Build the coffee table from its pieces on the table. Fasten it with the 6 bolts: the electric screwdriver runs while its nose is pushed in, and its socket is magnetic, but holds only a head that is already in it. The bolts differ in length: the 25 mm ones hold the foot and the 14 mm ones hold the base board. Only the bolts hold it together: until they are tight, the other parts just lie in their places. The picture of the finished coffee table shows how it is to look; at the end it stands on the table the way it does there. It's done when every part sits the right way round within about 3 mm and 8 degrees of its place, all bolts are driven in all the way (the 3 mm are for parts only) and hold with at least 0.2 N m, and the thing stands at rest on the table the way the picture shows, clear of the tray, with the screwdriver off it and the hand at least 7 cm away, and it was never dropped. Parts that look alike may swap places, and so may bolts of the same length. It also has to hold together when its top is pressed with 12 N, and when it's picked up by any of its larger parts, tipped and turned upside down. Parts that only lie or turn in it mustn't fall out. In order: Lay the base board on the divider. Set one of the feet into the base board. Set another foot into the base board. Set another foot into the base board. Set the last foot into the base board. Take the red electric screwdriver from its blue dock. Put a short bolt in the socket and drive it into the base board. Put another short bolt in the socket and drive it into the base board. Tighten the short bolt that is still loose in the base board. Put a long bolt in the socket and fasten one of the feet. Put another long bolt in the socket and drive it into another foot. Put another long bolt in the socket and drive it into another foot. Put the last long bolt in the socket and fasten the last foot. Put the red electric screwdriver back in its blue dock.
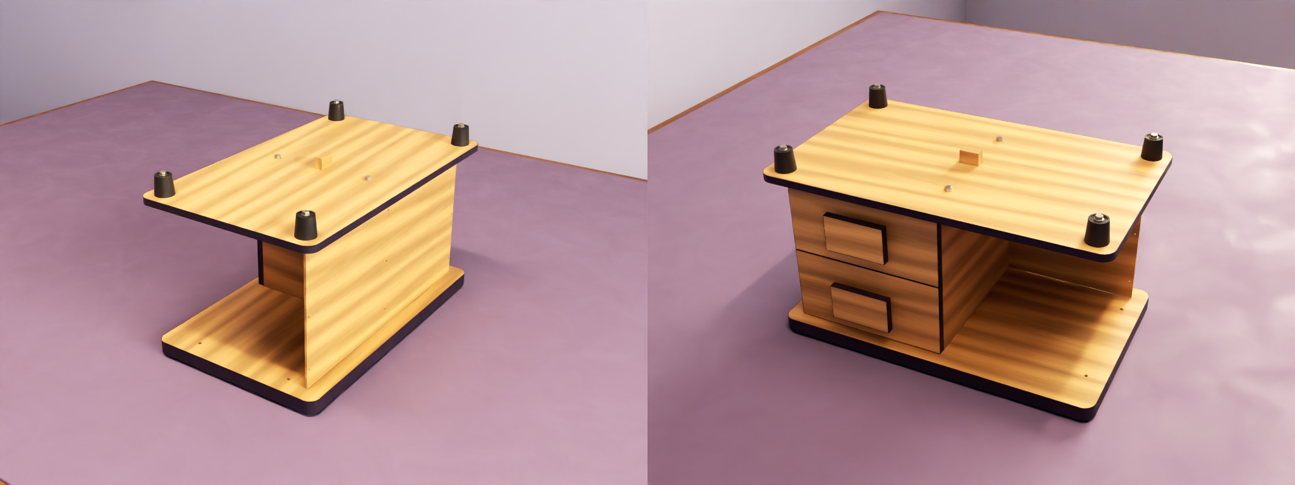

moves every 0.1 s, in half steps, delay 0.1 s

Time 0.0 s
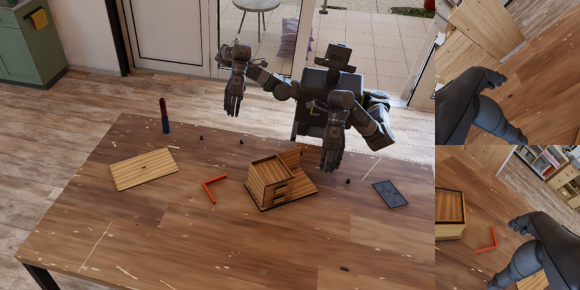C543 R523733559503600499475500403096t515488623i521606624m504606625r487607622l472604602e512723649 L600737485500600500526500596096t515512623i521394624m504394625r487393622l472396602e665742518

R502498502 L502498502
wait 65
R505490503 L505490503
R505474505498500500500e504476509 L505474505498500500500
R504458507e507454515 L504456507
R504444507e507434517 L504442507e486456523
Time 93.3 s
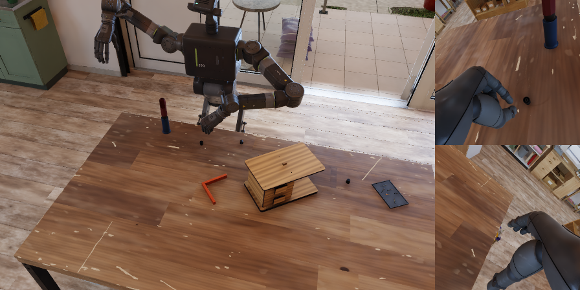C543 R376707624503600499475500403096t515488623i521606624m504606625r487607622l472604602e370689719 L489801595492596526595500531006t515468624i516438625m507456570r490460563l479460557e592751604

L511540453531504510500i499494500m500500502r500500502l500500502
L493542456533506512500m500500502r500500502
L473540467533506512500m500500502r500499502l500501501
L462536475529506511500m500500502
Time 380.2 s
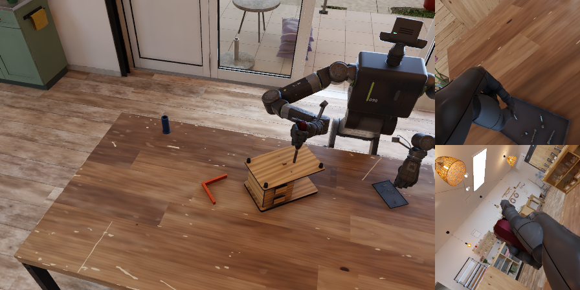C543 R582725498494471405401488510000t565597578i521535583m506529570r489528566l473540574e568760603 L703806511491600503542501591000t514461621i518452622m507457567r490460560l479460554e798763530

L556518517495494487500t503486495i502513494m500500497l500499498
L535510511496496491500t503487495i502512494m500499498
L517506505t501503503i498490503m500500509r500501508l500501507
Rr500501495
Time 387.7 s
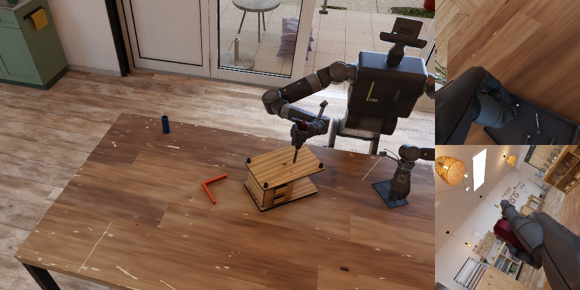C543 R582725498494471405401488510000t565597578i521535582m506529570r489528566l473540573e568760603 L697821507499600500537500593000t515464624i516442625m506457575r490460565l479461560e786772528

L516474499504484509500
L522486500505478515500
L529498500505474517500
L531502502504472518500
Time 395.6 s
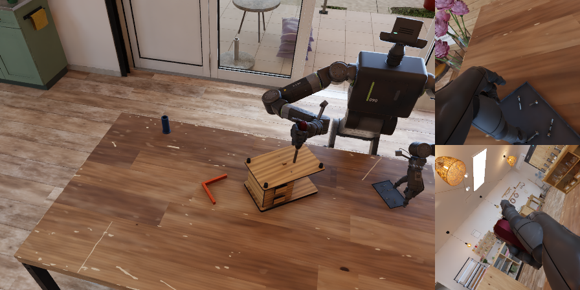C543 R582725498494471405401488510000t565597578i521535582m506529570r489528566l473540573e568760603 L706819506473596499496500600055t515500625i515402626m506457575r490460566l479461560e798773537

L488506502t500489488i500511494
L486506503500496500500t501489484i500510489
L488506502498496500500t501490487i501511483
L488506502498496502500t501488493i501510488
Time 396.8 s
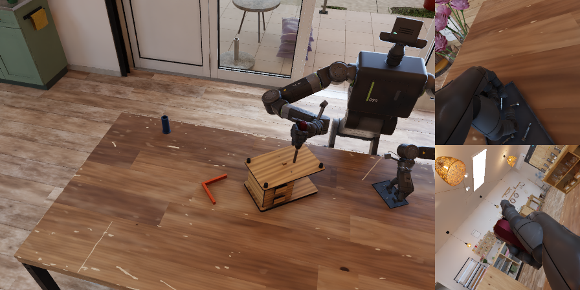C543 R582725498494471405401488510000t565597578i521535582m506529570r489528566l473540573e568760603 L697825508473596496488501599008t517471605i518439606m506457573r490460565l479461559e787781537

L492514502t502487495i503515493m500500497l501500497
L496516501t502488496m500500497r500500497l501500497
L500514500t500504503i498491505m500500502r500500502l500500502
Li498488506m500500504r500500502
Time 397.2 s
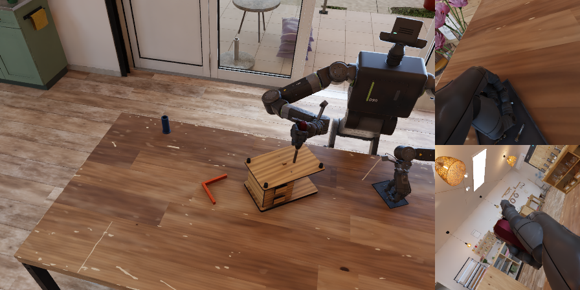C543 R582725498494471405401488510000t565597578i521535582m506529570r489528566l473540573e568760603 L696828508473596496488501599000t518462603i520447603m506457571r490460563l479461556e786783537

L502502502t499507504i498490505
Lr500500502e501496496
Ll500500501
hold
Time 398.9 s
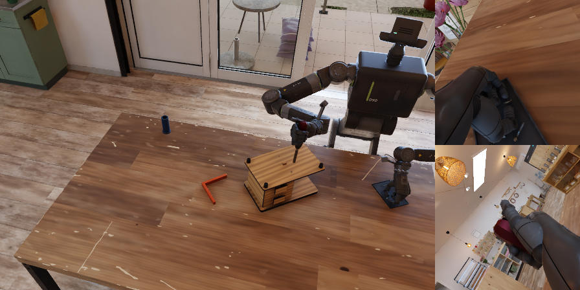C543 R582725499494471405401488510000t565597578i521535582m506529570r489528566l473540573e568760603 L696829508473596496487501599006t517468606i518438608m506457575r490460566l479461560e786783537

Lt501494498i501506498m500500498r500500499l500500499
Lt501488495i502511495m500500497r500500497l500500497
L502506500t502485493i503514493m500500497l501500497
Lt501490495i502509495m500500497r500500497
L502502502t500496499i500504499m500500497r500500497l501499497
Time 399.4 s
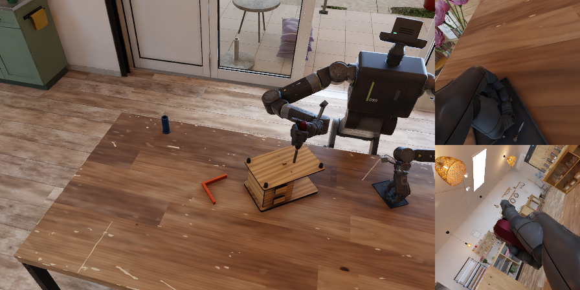C543 R582725498494471405401488510000t565597578i521535582m506529570r489528566l473540573e568760603 L696829507473596496487501599000t519460603i520446604m506457572r490460563l479461557e786783537

L502504502t500501501i499500501m500500497
Lt499506503i498495503m500500497r500500497l500500498
L502506502t499507503m500500497r500499498l500500498
Lt499504503i499497503m500499500r499499500l500500501
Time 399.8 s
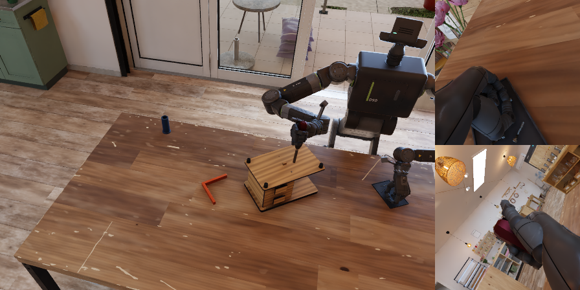C543 R582725499494471405401488510000t565597578i521535582m506529570r489528566l473540573e568760603 L696829507472596495487501599000t518461603i519444605m507457567r491460560l479460554e786783537

Lt499505503i499496503m500500502
L502506502t499504503i499497503m500500507r500501507l500501506
Lt500500501i500500501r500501505l500501504
L502506502t500497500i500503500m500499500r500500501l500500501
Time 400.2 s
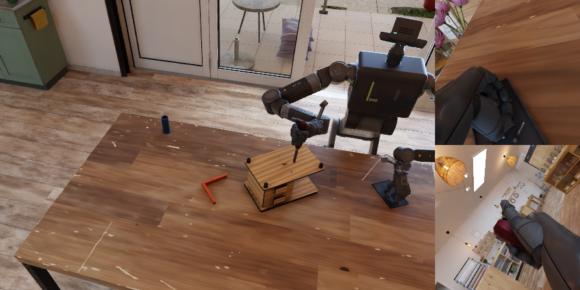C543 R582725499494471405401488510000t565597578i521535582m506529570r489528566l473540573e568760603 L696829507472596495487501599000t518462604i519444606m507457571r490460564l479461558e786783537

Lt500494498i501506498m500500497r500500497l501500497
Lt501489495i502510495r500500497
Lt501489495i502510495m500500497r500500497l501500498
Lm500500497r500500497l500500498
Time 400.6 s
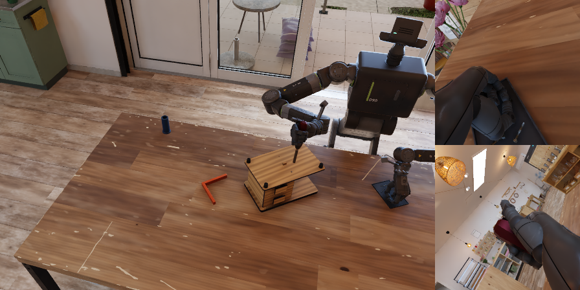C543 R582725499494471405401488510000t565597578i521535582m506529570r489528566l473540573e568760603 L696829507473596495487501599000t518459604i519446605m507457569r490460562l479461556e786783537

Lt501488494i502511494m500500497l500500498
Lm500500497r500499497l500500498
Lm500500497l500499498
Lr500499498
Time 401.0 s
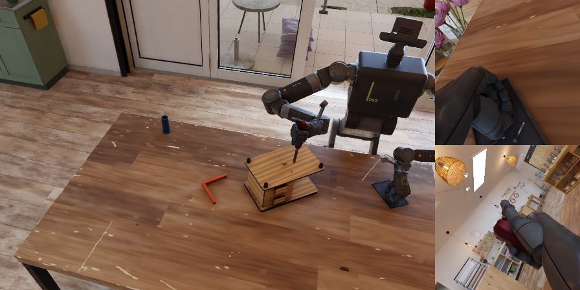C543 R582725499494471405401488510000t565597578i521535582m506529570r489528566l473540573e568760603 L696829507473596495487501599000t518459604i519446606m507456565r490459558l479460553e786783537

Lm500499498r500499498l500499498
L502504502
Ll500499499
Lm500499499r499499499
hold
Lr500499499l500499500
hold
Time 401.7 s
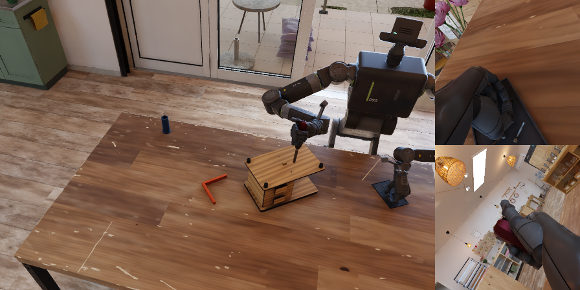C543 R582725499494471405401488510000t565597578i521535582m506529570r489528566l473540573e568760603 L696829507473596495487501599000t518459604i519446606m507455563r490458556l478459551e786783537

Le433652717
hold
L525512501
hold
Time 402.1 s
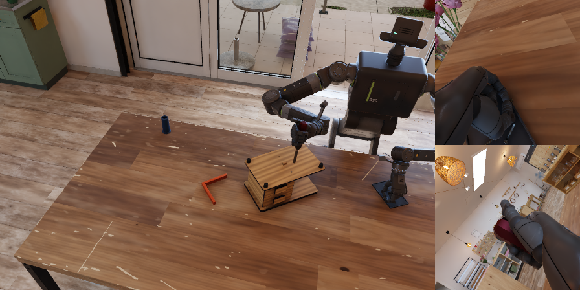C543 R582725499494471405401488510000t565597578i521535582m506529570r489528566l473540573e568760603 L695829508472596497488500599000t518459604i519446606m507455562r490457556l478458551e778801562

L512502500
L504496499
L504488499
L502482500
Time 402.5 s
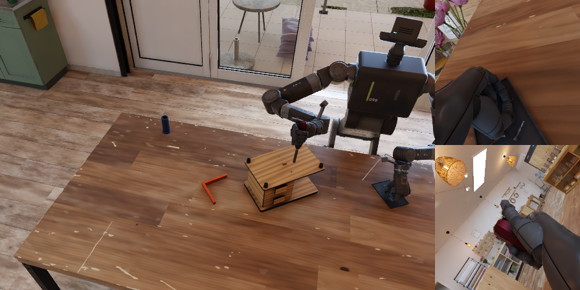C543 R582725498494471405401488510000t565597578i521535582m506529570r489528566l473540573e568760603 L697828508473596496487501599000t518459605i519446606m507455562r490457556l478458551e778802564

L500478502
L500476502
L502480500
hold
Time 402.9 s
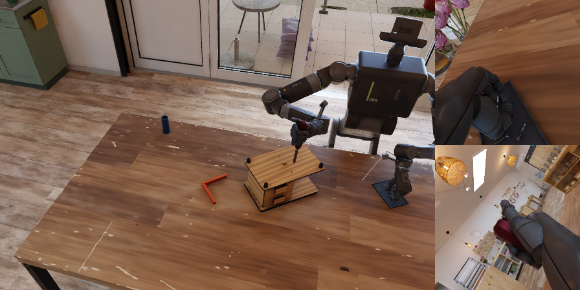C543 R582725499494471405401488510000t565597578i521535582m506529570r489528566l473540573e568760603 L696824508473596496487501599000t518459605i519446606m507455562r490457556l478458551e777802563

hold
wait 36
R512498500502496500500 L502488500
R524500499502490500500 L502476498500500502500
R542504496500480500500 L495464487498504513500
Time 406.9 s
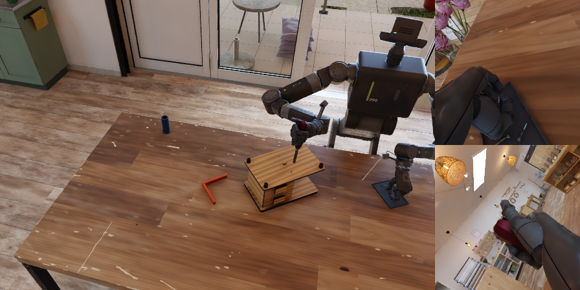C543 R584726498496471404401489508000t565597578i521535582m506529570r489528566l473540573e568760603 L696822508473596496487501599000t518459605i519446606m507455562r490457556l478458551e776802562

R560510492500472500500 L486460472496508523500
R574510493502466500500 L480462459496510531500e517490484
R581508496502464500500 L477466454497510535500
R583508496502462502500i500499494 L476468452496510540500
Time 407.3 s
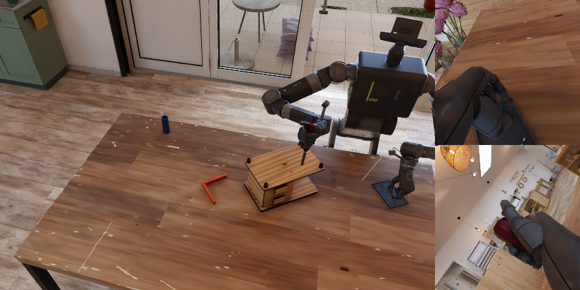C543 R597728497515471406401489487000t565597578i521535582m506529570r489528566l473540573e569761604 L692815501456590496492501600000t518459605i519446606m507455562r490457556l478458551e779800559

R583510496500462502500 L475470456496510540500
R583512496500460500500 L475474456498510539500
R580512494502460500500 L475474454500510539500
R580510492502462502500r500501495e502502491 L473474454500510539500
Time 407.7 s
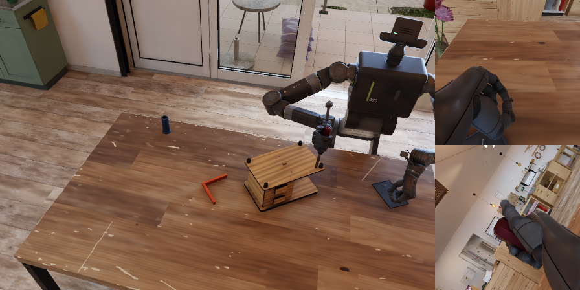C543 R615731496540470413409489461000t565597578i521535582m506529570r489528566l473540573e570763603 L685808492433575499500501600000t518459605i519446606m507455562r490457556l478458551e781799558

R580510490500462502500 L471474457500510539500
R582510490500462500500 L469476459500510539500
R582512490502462502500 L470476461502510538500
R582510492502462502500 L470474463502510538500e497484464
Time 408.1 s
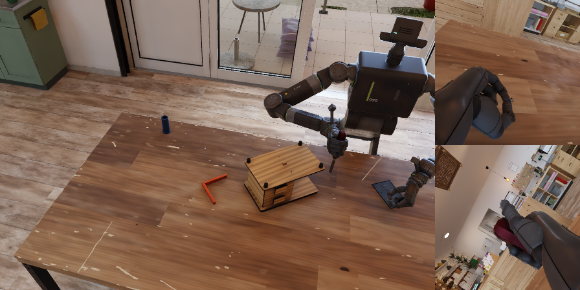C543 R635734494564470430424489435000t565597578i521535582m506529570r489528566l473540573e572766599 L677802483414551506508501600000t518459605i519446606m507455562r490457556l478458551e780797553

R580510492500462502500 L468472463503510538500
R580510494500462502500 L465474468503510538500
R578508495500462502500 L464474473503510538500
R573508496502464502500 L465478476505508534500e489472455
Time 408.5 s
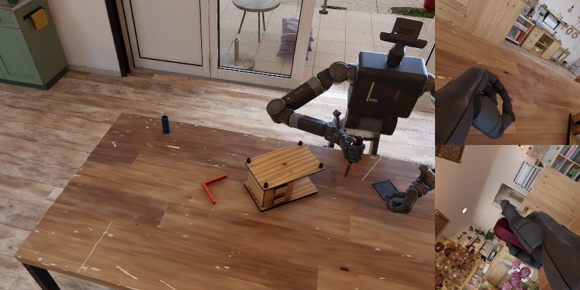C543 R652736494581470450445489417000t565597578i521535582m506529570r489528566l473540573e576770593 L669795476404526514515502599000t518459605i519446606m507455562r490457556l478458551e779791543

R562508494502470500500 L469482480506506529500e467498480
R552506496500474500500 L467484486506506529500
R540504498500480502500 L460484494505508534500
R529500500500486502500 L453482507505510536500
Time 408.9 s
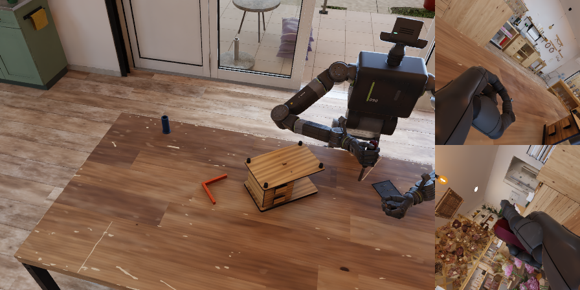C543 R664738493589470466462490408000t565597578i521535582m506529570r489528566l473540573e581773588 L662791473402503520520501598000t518459605i519446606m507455562r490457556l478458551e767795543

Rm500501493 L446486527507510533500e413536536
L449490539505508527500
L463496538503504516500
Rl500500497 L479498529502500508500
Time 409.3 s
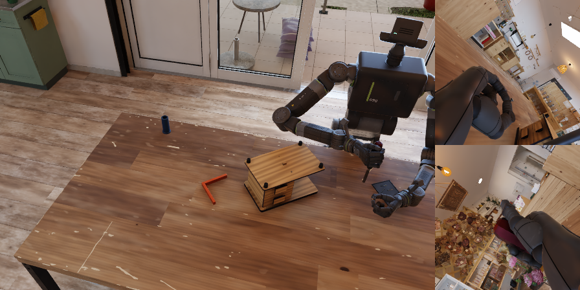C543 R665738493590470469465490407000t565597578i521535582m506529570r489528566l473540573e581773586 L652789479405484525525502597000t518459605i519446606m507455562r490457556l478458551e752802551

L493500516i502511492
R504498501499500504500
Rr500501495
R502498502500500502500
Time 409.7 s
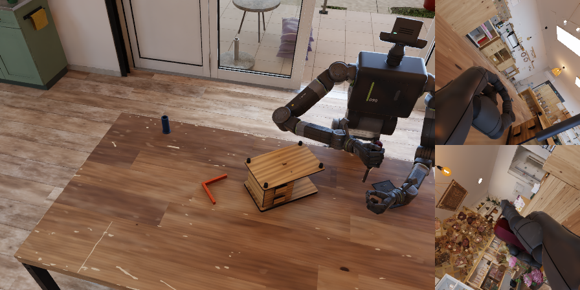C543 R665738493591471469465489407000t565597578i521535582m506529570r489528566l473540573e581773586 L651789481405483525525502597000t519459605i520446606m507455562r490457556l478458551e751802552

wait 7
R502496502
hold
hold
hold
Lt502489493
hold
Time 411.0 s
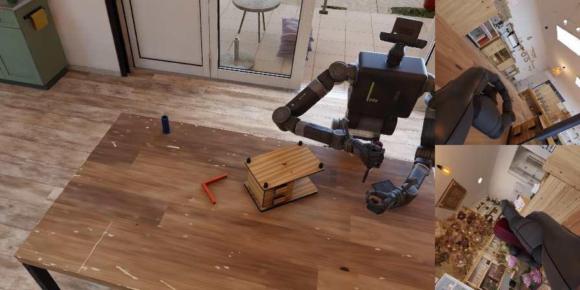C543 R665738493590471469465489407000t565597578i521535582m506529570r489528566l473540573e581773586 L651789481405483525525502597000t519459605i520446606m507455562r490457556l478458551e751802552

hold
hold
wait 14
L502498508
L502498518
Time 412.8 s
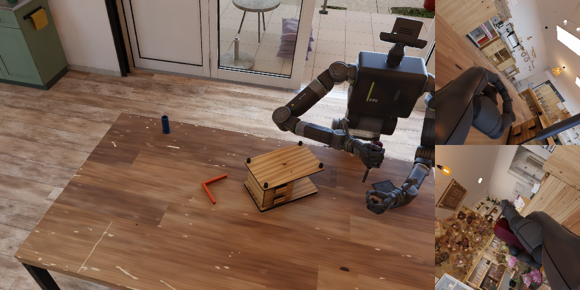C543 R665738493590471469465489407000t565597578i521535582m506529570r489528566l473540573e581773586 L651789481405483525525502597000t519459605i520446606m507455562r490457556l478458551e751803552

L501498535498502500500
L501498547
L500498553498500502500
L500500553
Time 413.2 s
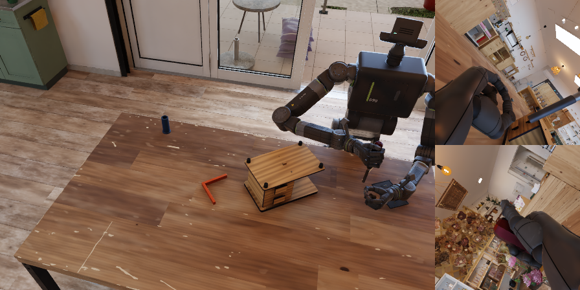C543 R665738493590471469465489407000t565597578i521535582m506529570r489528566l473540573e581773586 L651789489405483525525503597000t519459605i520446606m507455562r490457556l478458551e754805558

L501500547
L503500534e514504518
L502498520
hold
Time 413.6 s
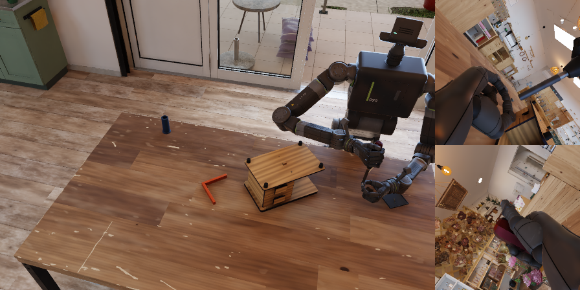C543 R665738493590471469465489407000t565597578i521535582m506529570r489528566l473540573e581773586 L651790497405482525525503597000t519459605i520446606m507455562r490457556l478458551e757806563

L502498502498502500500
hold
hold
hold
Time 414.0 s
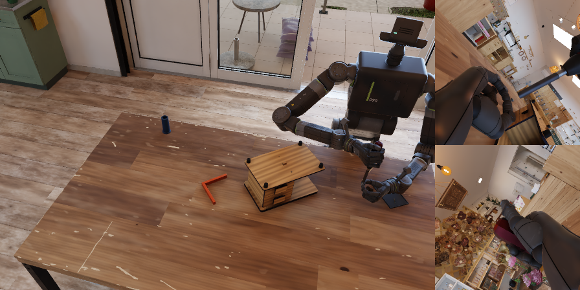C543 R665738493590471469465489407000t565597578i521535582m506529570r489528566l473540573e581773586 L651790497405482526526504597000t519459605i520446606m507455562r490457556l478458551e756806563

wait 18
Lt502489493
hold
hold
hold
hold
hold
hold
hold
hold
hold
hold
hold
hold
Li501511493
hold
hold
L502492502
L503488504
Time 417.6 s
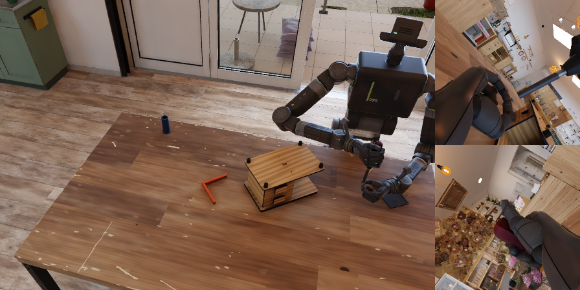C543 R665738493590471469465489407000t565597578i521535582m506529570r489528566l473540573e581773586 L651790497405482526526504597000t519459605i520447606m507455562r490457556l478458551e757806562

L502486502
L500486500
L500488500
L502490502
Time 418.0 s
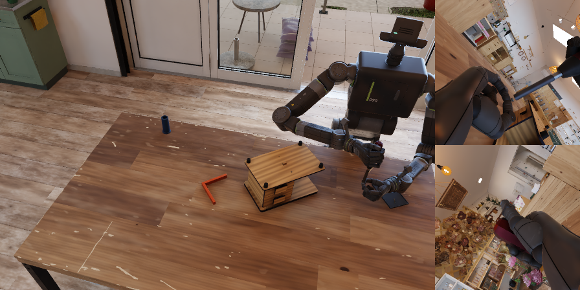C543 R665738493590471469465489407000t565597578i521535582m506529570r489528566l473540573e581773586 L651787497405482526526504596000t519459605i520447606m507455562r490457556l478458551e758805561

L502490502
L500488502
L498486502
L500486502t503489493
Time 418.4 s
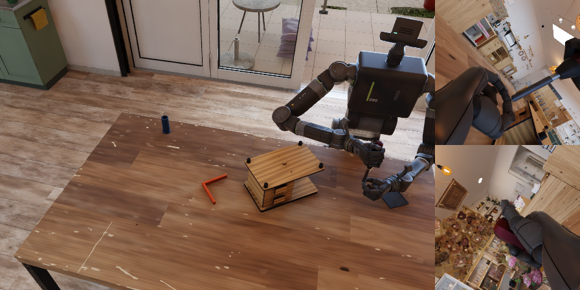C543 R665738493591471469465489407000t565597578i521535582m506529570r489528566l473540573e581772586 L651786497405483526526504597000t518459605i520446607m507455562r490457556l478458551e759805560

L500488502
L500488502
L500488502
L500488500
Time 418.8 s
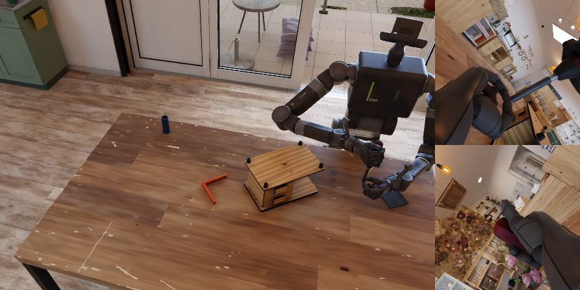C543 R665738493591472469465489407000t565597578i521535582m506529570r489528566l473540573e580771586 L651785497405482526526504597000t518459605i520446607m507455562r490457556l478458551e759805559

L500488500
L500490502
L500490502
Lt503488493i501512492
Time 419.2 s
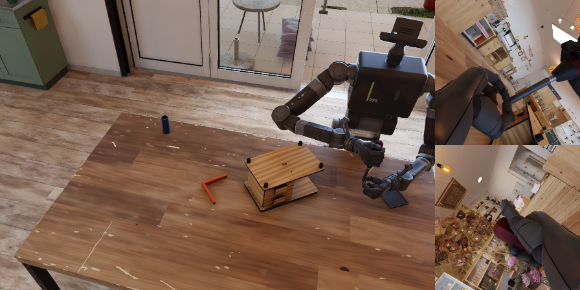C543 R665738493591472469465489407000t565597578i521535582m506529570r489528566l473540573e580771586 L650784497405482526526504597000t518459605i520446607m507455562r490457556l478458551e760804558

Rl500500497 Li502513492
Lt504487492
hold
Rr500501494
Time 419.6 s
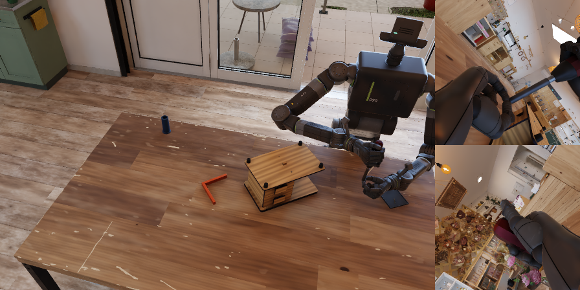C543 R665738493591473469465489407000t565597578i521535582m506529570r489528566l473540573e580770586 L650784497405482526526504596000t518459605i519446607m507455562r490457556l478458551e760804558

hold
hold
Ri500499494
hold
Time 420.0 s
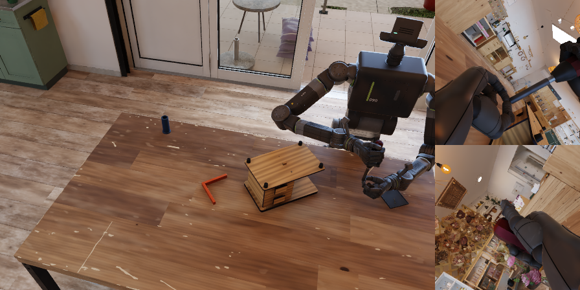C543 R665738493591473469465489407000t565597578i521535582m506529570r489528565l473540573e580770586 L650784497405482526526504596000t518459605i519446607m507455562r490457556l478458551e760804558

hold
Rl500500497
L502496502t503492495i502508495
L502498502t500498499i500502499
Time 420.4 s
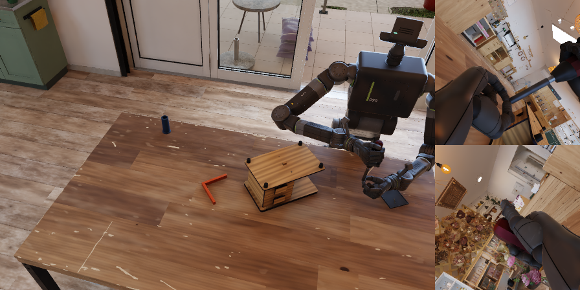C543 R665738493591473469465489407000t565597578i521535582m506529570r489528565l473539573e580770586 L650784497405482526526504596000t518459605i519446607m507455562r490457556l478458551e760804558

L500500502t500501500i500499500
L501500504t499502500i499498500
Lt500503500i499498500
Lt500503500i499498500
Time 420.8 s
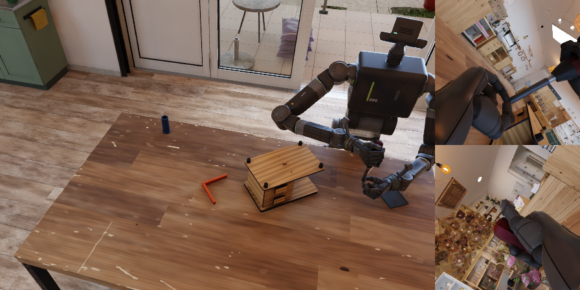C543 R665738493591472469465489407000t565597578i521535582m506529570r489528565l473539573e580771586 L650784497405482526526504596000t517460605i519444608m507455562r490457556l478458551e759805559

L506498499t500507501i499494500m500501503r500501502l500501502
L520498496i499494500m500502507r500501503
L535498493i499494500m500502507r500502507l501502505
L549504490i500499500m500501507r500500505l500501503
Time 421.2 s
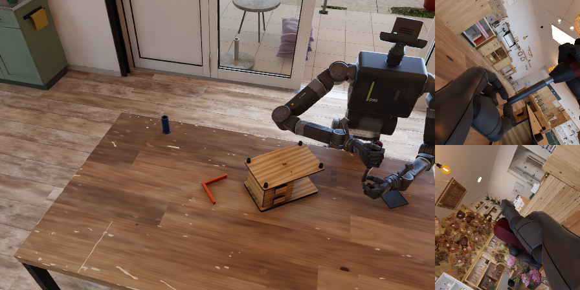C543 R665739493591472469465490407000t565597578i521535582m506529570r489528565l473539573e581772586 L653784497405482526526504596004t517467606i518438608m507456567r490458558l478459553e762804559

L547502491m499500505r500501503l501502504
L527500495r500500502l501502503
L508498500r500500502l501501503
Lm500499501r500500502
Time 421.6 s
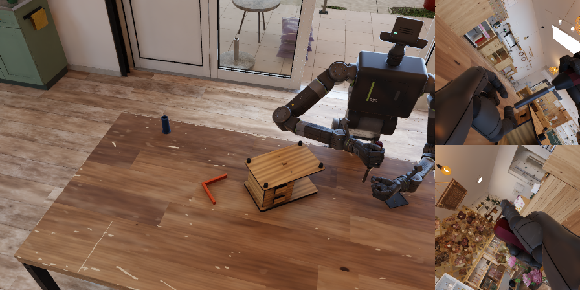C543 R665738493591471469465489407000t565597578i521535582m506529570r489528565l473539573e581773586 L660784495405482526526504596005t517468606i518438608m506457573r490459564l479462558e765804560

Lr500500502
Ll500500501
hold
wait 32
R496494503 L496498499
